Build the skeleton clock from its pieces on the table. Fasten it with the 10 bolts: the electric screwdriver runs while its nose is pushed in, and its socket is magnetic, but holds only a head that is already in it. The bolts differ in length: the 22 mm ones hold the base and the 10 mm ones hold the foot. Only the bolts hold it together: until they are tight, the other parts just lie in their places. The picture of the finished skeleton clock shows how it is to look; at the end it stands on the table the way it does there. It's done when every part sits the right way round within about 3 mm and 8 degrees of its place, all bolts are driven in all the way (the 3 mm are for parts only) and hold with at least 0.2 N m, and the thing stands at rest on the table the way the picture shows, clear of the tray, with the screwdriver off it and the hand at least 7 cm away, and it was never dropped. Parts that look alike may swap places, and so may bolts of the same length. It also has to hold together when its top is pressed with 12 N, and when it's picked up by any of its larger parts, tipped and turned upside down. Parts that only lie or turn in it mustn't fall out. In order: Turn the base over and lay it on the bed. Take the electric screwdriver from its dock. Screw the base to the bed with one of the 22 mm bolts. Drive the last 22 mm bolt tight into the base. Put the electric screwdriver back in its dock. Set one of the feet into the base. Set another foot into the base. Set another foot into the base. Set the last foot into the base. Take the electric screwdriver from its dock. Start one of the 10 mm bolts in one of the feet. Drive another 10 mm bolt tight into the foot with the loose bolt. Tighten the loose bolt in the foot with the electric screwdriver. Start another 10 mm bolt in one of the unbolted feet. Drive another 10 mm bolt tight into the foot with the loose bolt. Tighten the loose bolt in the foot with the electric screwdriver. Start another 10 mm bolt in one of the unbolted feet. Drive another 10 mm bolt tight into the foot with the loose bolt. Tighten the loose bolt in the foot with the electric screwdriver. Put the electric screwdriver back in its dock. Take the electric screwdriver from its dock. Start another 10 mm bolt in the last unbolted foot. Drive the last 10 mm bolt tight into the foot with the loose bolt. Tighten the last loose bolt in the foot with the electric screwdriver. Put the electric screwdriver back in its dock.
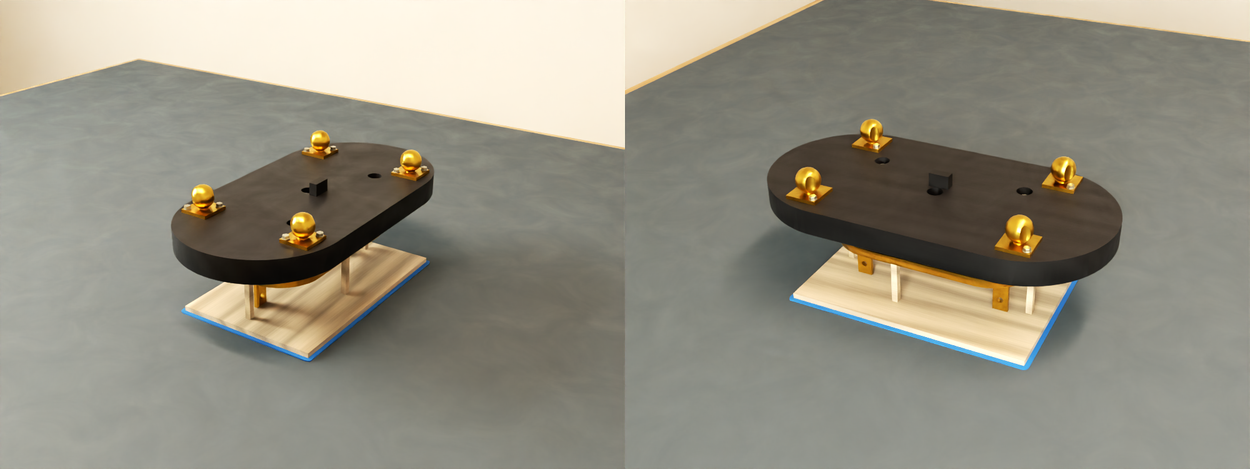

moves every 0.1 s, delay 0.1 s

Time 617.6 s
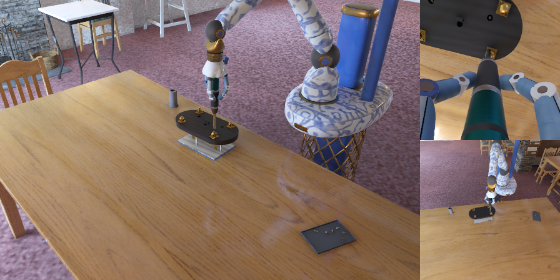C533 R513666578501600503554502416020t500475646i515510646m492508646e574564613

R500499500
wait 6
Ri465477469
hold
hold
Rm533479467
hold
R500497499
R500496497
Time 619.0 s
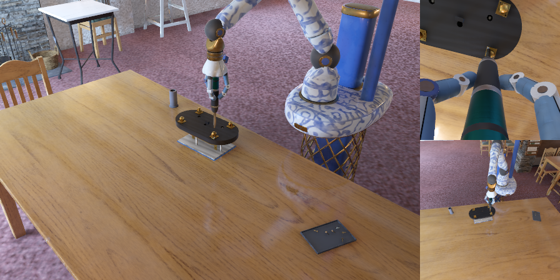C533 R513666578502600503554502416020t500475646i515510646m492508646e574563613

R500496494
R500497492
R499500489
R499504487
R500508488501500500500
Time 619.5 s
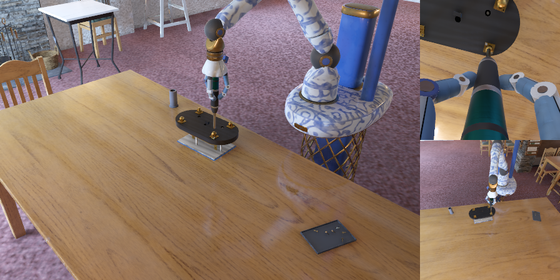C533 R513665574502600503554502416020t500475646i515510646m492508646e573564612

R501510492
R501508496
R501505499
R500502500
R500500500
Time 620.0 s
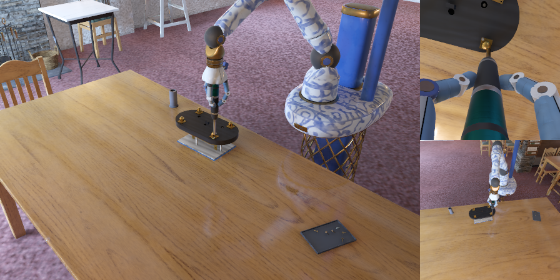C533 R513669570502600504554502416020t500475646i515510646m492508646e570566610

hold
hold
Rm532478467
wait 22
R500500500
R499502499
R499503499
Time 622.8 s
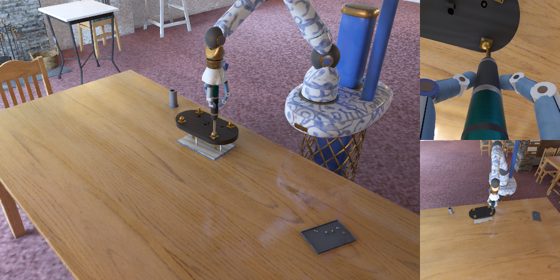C533 R513670570502600504554502416020t500475646i515510646m492508646e570566610

R500503499
R501503500
R500502500
R500502500
R500504500
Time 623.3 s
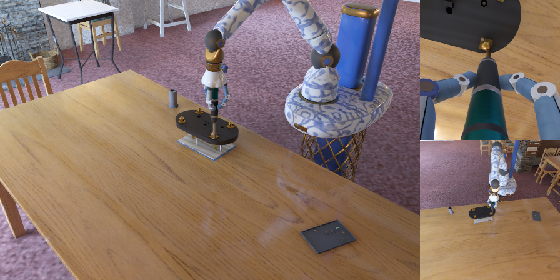C533 R513672570502600504554502416020t500475646i515510646m492508646e569567610

R501506500
R500507500
R500506500i465476469
R500506500
R500505500
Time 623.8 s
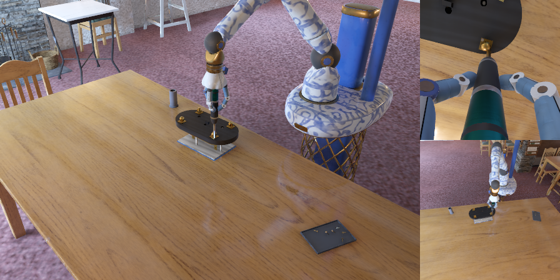C533 R513674570501600504555502416020t500475646i515510646m492508646e568567610

R500506500
R500507500
R500507500m532478468
Ri464478469
R500508500
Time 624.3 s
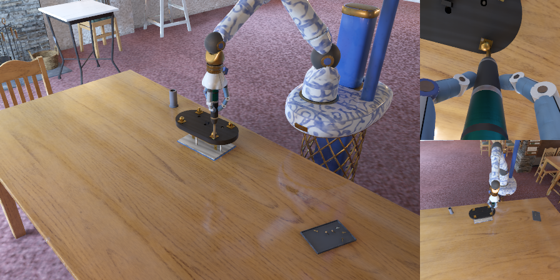C533 R513674570501600504555503416020t500475646i515510646m492508645e568567609

hold
R500508500
hold
R500509500
hold
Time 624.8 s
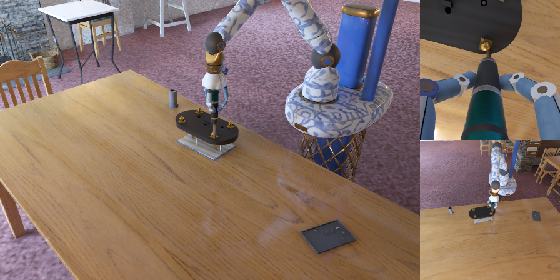C533 R513674570501600504555503416020t500475646i515510646m492508645e568568609

R500509500
hold
R500510500
hold
hold
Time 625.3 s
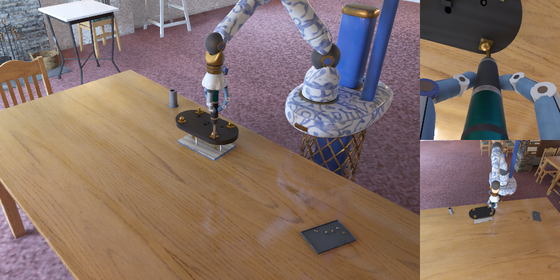C533 R513675570501600504555503416020t500475646i515510646m492508645e567568609

R500510500499500499500
R500511501
R501511502
hold
hold
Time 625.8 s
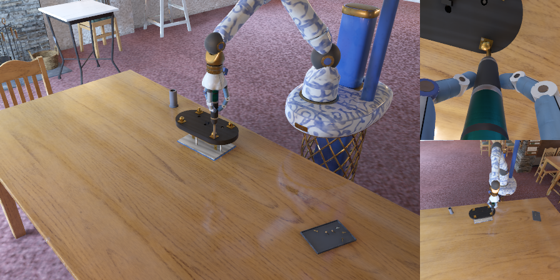C533 R513675570501600504555503416020t500475646i516509646m494509645e567568609

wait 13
R500512500t500527486i467481475m527480474
R500508500t500512495i484491492m512491491
R501503500t500499500i500500501m500500501
R501501500t500499500i501500500m499500500
Rt500499500i501501500m499501500
Rt500499500i501501499m499501499
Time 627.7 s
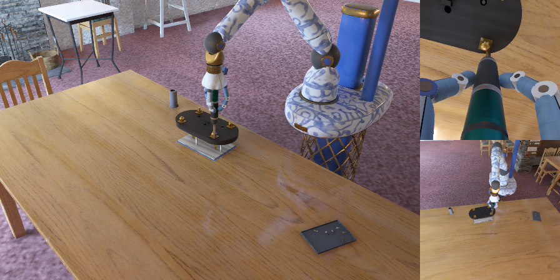C533 R513674569502600504555502416024t500472646i518510647m492510646e568568609

Rt500496499i504502499m497502499
Rt500492500i509505500m487505500
Ri507504500m484505500
R501504502502500499500t500497501m486504501
R501504504505500499500i499499500m499497501
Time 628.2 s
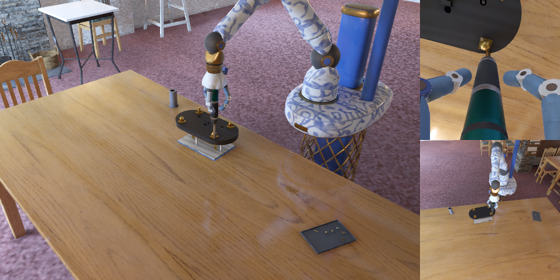C533 R513674570502600504555502416041t500465646i524514646m483513646e568567609

R500504503505500499500t500504500i496498500m502497501
R500503501502500499500t500505500
Rt500505500i496498500m504497500
Rt500504500i496498500m504497500
Rt500504500i496498500m505497500
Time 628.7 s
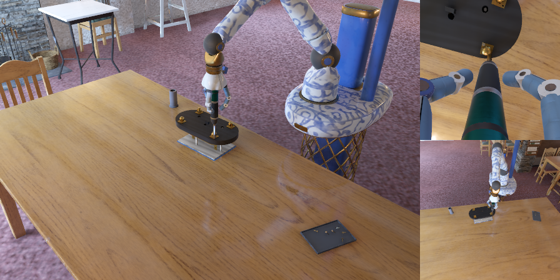C533 R513674571503600509555506417037t500469646i522513646m480511647e567568608

Rt500505500i496498500m505497500
Ri496497500m505497500
Rt500505500i496497500m501500499
Rt500503499i496497498m505497497
Rt500515493i481489489m521488487
Rt500526486i468482476m533481474
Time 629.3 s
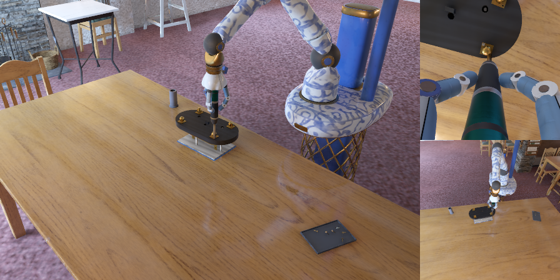C533 R513674571503600509555506417027t500475647i518511647m485509647e567568608

Rt500531482i464479469m537479467
Rm536479468
R501503501i465479470
Rm535479469
hold
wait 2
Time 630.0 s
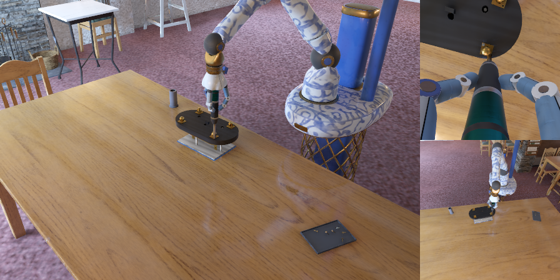C533 R513674571503600509555506417022t500477646i516510646m487508646e567568608

Ri466478470
hold
hold
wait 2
Rm534479470
R500501500
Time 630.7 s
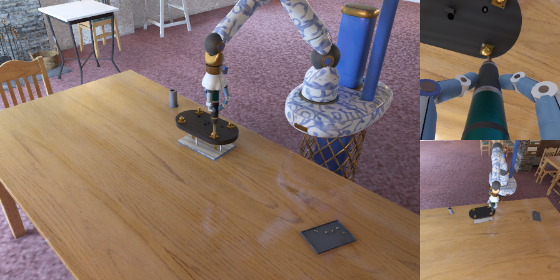C533 R513674571503600509555506417022t500476646i516510646m488508646e567568608

R499499500
R499497500
R500493501
R500488501
R501484500
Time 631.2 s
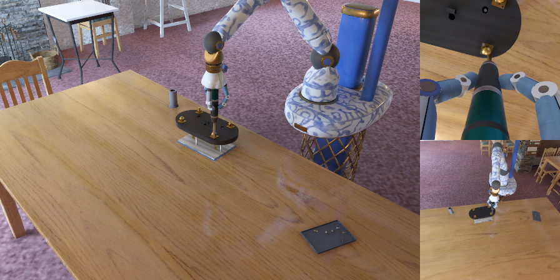C533 R513672571503600509555506416022t500476646i516510646m488508646e568568608

R500485499
R500488499
R500493500
R500497500
Ri466477470m533479470
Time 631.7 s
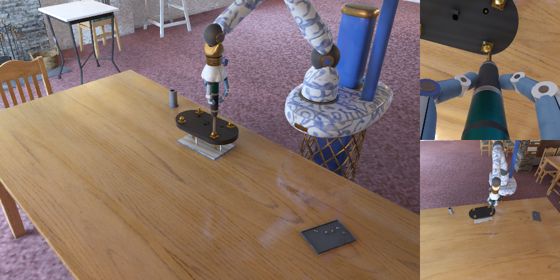C533 R513667571503600509555506416022t500476646i516510646m488508646e571566608

hold
hold
hold
hold
hold
hold
Rm533479471
hold
hold
hold
hold
hold
hold
hold
hold
Ri466476469
hold
hold
hold
hold
Rt500530482
hold
hold
hold
Rm532479472
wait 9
Rt500531482
hold
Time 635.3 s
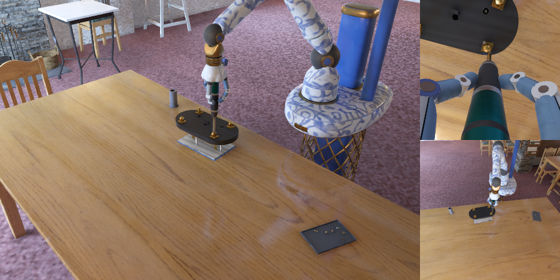C533 R513667571503600509555506416022t500476646i516510646m488507646e570566608

Rm531479473
Ri467475469
hold
hold
Rt500530482
hold
hold
Rt500531482
hold
Rm531479474
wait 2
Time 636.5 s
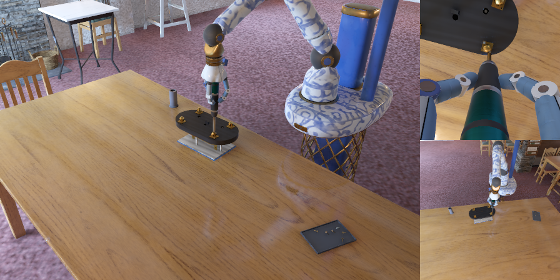C533 R513667571503600509555506416022t500476646i516509646m488507646e570566608

Rm530479474
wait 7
R502497499
R505496497500499500500
R511497490500498500500
R517499482500496500500m530479475
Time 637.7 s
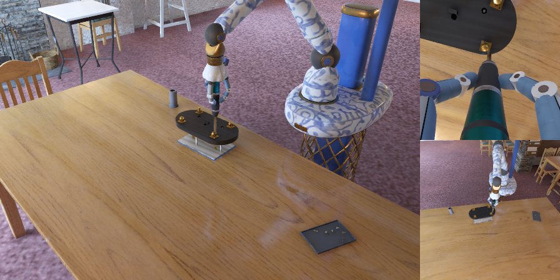C533 R515666570503600509556506417022t500476646i516509646m488507646e571565608

R524504472500495500500
R529508466500494500500
R531508464500493500500
R531507463500493500500
R532507464500493499500m529480475
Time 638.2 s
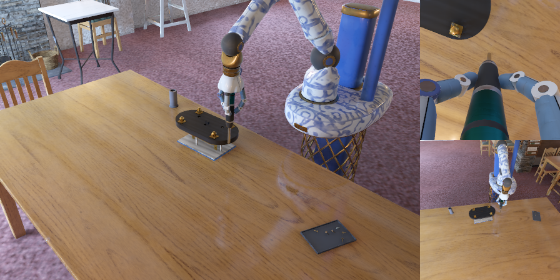C533 R530670553502600509565506424022t500476646i516509646m488507646e575563602

R532508465500493499500i466475468e499503487
R532508464500493500500
R533509464499493500500
R534510464499493499500
R533510465500494499500
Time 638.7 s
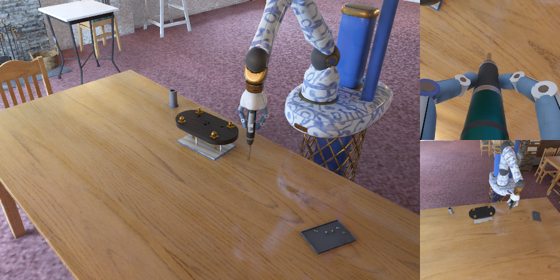C533 R548675533501600510574506433022t500476646i516510646m488507646e575565593

R532509464500493500500
R532508463499493500500
R533508464499493500500
R533508464500493500500m528480476
R532509463500493500500t501531481
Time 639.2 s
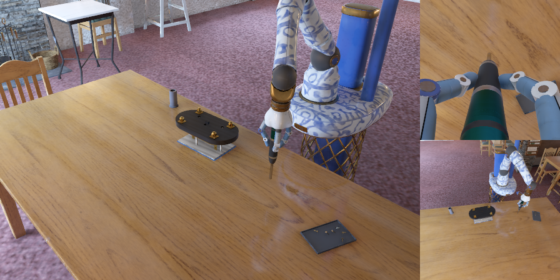C533 R566681513500599510582506444022t500476646i516510646m488507646e574570579

R532510463499493500500t501531481
R532510463499493499500t501531481i467475468
R532509463499494500500t501531481
R531509463500493500500
R531509463500493500500
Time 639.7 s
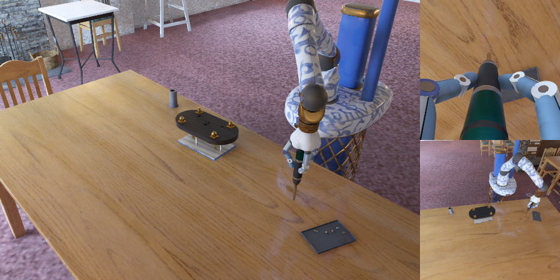C533 R584687493499599510589506455022t500476646i516509645m488506646e577579561

R530510464499493500500
R529509466499493500500
R525509471499495500500m528481477
R520510478499496500500
R512508486499497500500
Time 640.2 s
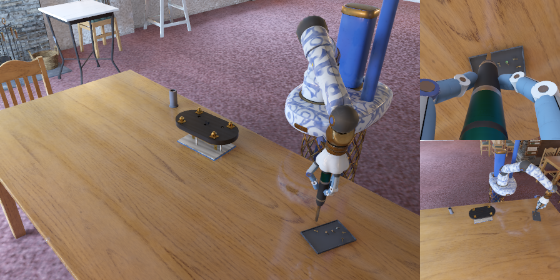C533 R600693475498599511594506466022t500476645i516509645m488506646e584592545

R506504493
hold
R500499500
Ri468475469
hold
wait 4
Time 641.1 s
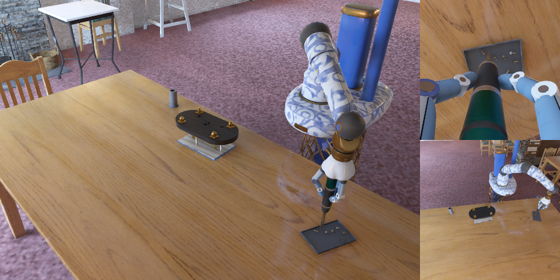C533 R602695472498599510594505468022t500476646i516509645m488506646e586596542

Ri468474469
Rm528481478
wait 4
Rt501532481
Rt501532481
Rt501532481m527481478
Rt501532481
Rt501532481
Rt501532481m527482478
Rt501532481
Rt501532481
Rt501532481
Rt501532481i468474468
Rt501532481
Rt501532481m527482479
Rt501532481
Rt501532481
Rt501532481
R499499500t501532481i468473468
R497500499t501532481m526482479
R495501498t501532481
R494502497t501532481
R494502497t501532481
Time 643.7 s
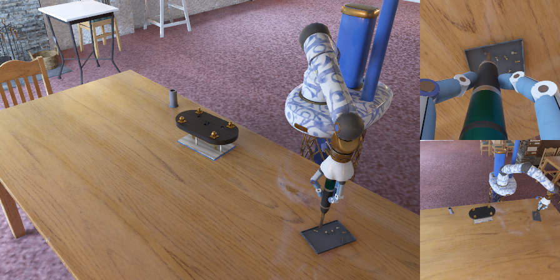C533 R601695472498599510594505468022t500475646i516509645m488506646e586597541

R496502499t501532481
R499503500t501532481
R500503500t501532481
R500502500t501532481
Rt501532481m526482480e496503500
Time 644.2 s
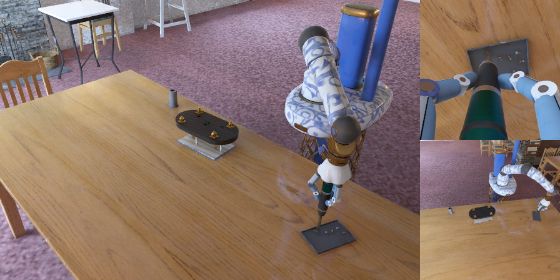C533 R599698471498599510594506468022t500475646i516509645m488506646e585599541

R500500501t501532481
Rt501532481
Rt501532481
Rt501532481
Rt501532481
Rt501532481
Rt501532481
R500500499500498500500t501532481m525482480
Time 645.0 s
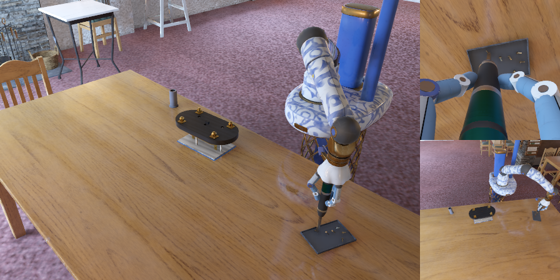C533 R599698471498600510594505468022t500475646i516509645m488506646e584599541

R500500498500494500500t501532481
R501500496499488500500t501532481
R501499494499481500500
R501499492499476500500
R501499490499474500500
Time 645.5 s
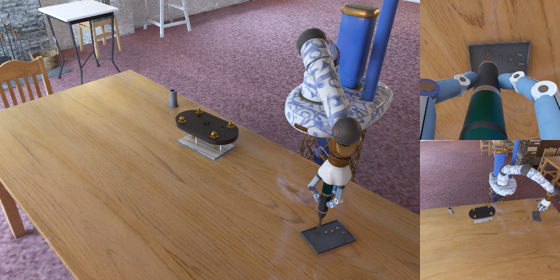C533 R599698470496600509599505486022t500475646i516509645m488506646e584601540

R500499490500473500500t501532481m525482481
R500499490500473500500t501532481
R500499490499473500500t501532481
R500499490499473500500t501532481
R500499490500473500500t501532481
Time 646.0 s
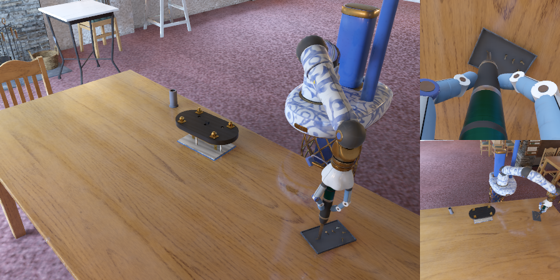C533 R599698467493600505593505537022t500475646i516509645m488506646e584605538

R500499489500472500500t501532481
R500499490499473500500t501532481
R499498491499474500500t501532481
R499499492500478500500t501532481i468472468
R499499494500484500500t501532481
